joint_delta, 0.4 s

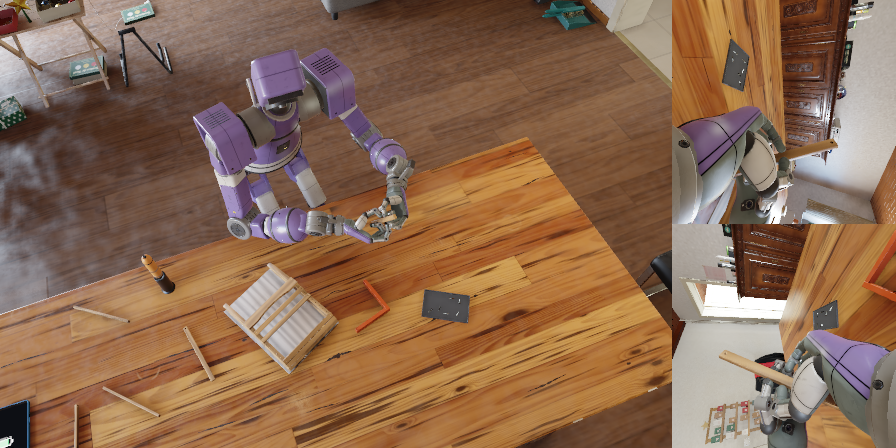R joints 37 12 -33 115 35 -30 110, 491 101 1002, 18 93 32, 87 0 -49, 13, tips 18 27 107, 17 66 108, 6 44 74, -10 40 66. L joints 27 22 -2 121 74 -44 90, 501 84 1021, 24 -91 34, -82 0 58, 3, tips 17 -33 106, 18 -58 108, 7 -45 63, -10 -43 56. Torso joints 418. Base. Camera 1191 -459 2397, -47 26 -84, 57 82 -7

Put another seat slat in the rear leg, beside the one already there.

R500499499499499500499493t500506499i501495500m500499500r500501499 L500499499500499500501497t500497498i501506497r500500500
